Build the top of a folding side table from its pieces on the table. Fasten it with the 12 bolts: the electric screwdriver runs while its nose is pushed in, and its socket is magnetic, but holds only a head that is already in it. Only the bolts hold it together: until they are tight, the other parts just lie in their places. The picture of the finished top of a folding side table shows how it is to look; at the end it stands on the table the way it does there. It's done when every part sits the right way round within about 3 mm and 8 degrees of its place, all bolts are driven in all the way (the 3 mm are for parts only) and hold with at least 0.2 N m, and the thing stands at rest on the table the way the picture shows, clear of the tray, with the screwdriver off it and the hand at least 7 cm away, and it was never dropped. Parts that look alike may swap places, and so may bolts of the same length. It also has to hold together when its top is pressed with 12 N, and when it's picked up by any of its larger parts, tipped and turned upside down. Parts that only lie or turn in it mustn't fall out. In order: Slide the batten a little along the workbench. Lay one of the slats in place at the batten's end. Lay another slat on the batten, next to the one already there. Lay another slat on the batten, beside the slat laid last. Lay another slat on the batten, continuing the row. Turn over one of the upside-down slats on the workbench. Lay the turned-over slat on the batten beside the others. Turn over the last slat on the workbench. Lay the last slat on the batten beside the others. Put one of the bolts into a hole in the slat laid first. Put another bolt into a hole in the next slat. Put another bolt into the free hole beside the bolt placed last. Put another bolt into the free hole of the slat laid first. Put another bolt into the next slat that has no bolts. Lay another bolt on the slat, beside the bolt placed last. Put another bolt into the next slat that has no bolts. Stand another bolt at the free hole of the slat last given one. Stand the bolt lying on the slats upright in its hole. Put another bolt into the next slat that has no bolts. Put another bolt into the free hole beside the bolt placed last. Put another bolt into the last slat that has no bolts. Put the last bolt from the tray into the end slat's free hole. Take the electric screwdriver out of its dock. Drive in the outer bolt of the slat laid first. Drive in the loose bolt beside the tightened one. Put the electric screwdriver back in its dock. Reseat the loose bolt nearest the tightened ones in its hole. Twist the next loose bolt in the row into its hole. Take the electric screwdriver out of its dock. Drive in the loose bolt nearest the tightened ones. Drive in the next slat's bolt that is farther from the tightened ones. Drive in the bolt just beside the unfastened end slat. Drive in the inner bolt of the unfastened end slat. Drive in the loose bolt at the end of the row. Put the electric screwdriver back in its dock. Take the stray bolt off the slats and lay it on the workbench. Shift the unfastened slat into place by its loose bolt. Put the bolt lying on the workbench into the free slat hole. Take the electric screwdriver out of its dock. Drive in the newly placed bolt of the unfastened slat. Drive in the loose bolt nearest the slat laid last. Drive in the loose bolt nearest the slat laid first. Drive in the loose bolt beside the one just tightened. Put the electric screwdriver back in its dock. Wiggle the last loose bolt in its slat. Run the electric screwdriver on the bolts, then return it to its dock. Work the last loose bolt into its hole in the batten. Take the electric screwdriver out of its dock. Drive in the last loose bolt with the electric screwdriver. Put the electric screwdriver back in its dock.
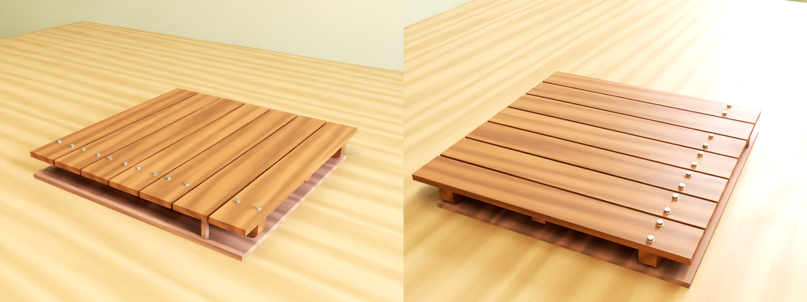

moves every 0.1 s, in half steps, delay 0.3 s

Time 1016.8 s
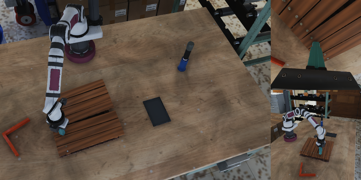C558 R443787365502600500595498468000

hold
hold
hold
hold
hold
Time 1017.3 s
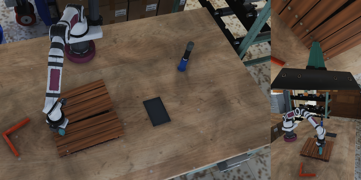C558 R443787365502600500595498468000

hold
hold
hold
hold
hold
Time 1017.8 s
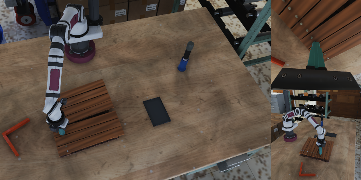C558 R443787365502600500595498468000

hold
hold
hold
hold
hold
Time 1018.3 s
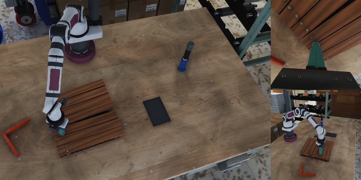C558 R443787365502600500595498468000

hold
hold
hold
hold
R500500498
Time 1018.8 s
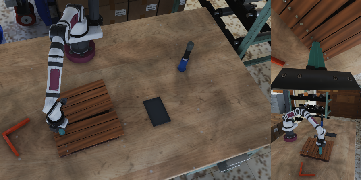C558 R443787365502600500595498468000

hold
R500500500500500500500
hold
hold
hold
